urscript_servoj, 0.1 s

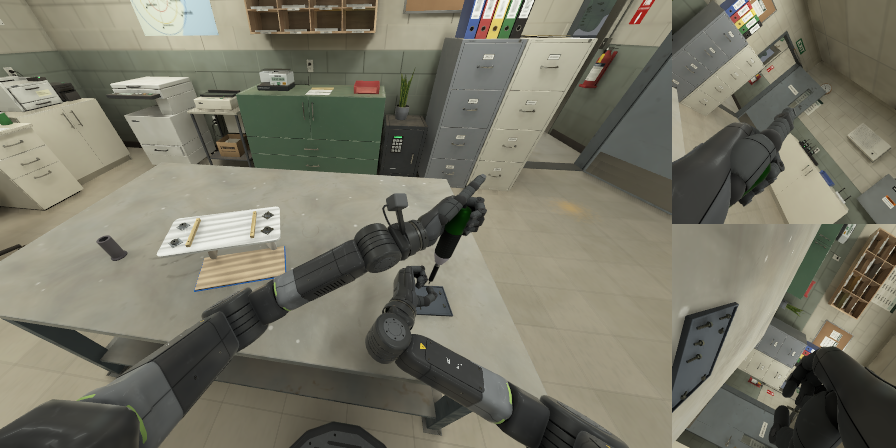R joints 33 24 -67 113 -44 -100 -3, 469 -184 882, 42 -88 -21, 90 43 0, 3, tips 18 34 107, 18 60 108, 7 43 73, -10 40 66, -22 40 59. L joints 53 4 -58 96 38 -18 97, 448 -236 1117, -24 -97 8, -97 22 -13, 0, tips 65 -95 80, 21 -43 79, 5 -40 78, -11 -36 76, -29 -45 77. Torso joints 278. Base. Head 7 38. Camera 104 10 1377, 75 10 -65, 13 -99 -1
servoj([0.5817, 0.4174, -1.1635, 1.9684, -0.7693, -1.7514, -0.0443]) # right
rq_move(248) # right
set_thumb([0.018, 0.034, 0.107]) # right
set_index([0.018, 0.060, 0.108]) # right
set_middle([0.007, 0.043, 0.073]) # right
set_ring([-0.010, 0.040, 0.066]) # right
set_little([-0.022, 0.040, 0.059]) # right
servoj([0.9307, 0.0781, -1.0103, 1.6755, 0.6558, -0.3060, 1.6941]) # left
rq_move(255) # left
set_thumb([0.065, -0.095, 0.080]) # left
set_index([0.021, -0.043, 0.079]) # left
set_middle([0.005, -0.040, 0.078]) # left
set_ring([-0.011, -0.036, 0.076]) # left
set_little([-0.029, -0.045, 0.077]) # left
set_torso([0.278])
set_base([0.000, 0.000, 0.0000])
set_head([0.1289, 0.6587])

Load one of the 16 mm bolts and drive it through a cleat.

rq_move(247) # right
set_middle([0.006, 0.043, 0.073]) # right
set_little([-0.021, 0.039, 0.060]) # right
servoj([0.9376, 0.0789, -1.0103, 1.6778, 0.6572, -0.3155, 1.6948]) # left
rq_move(254) # left
set_thumb([0.064, -0.096, 0.080]) # left
set_index([0.021, -0.043, 0.074]) # left
set_middle([0.005, -0.042, 0.072]) # left
set_ring([-0.011, -0.036, 0.071]) # left
set_little([-0.029, -0.045, 0.075]) # left
set_base([0.000, 0.000, 0.0001])
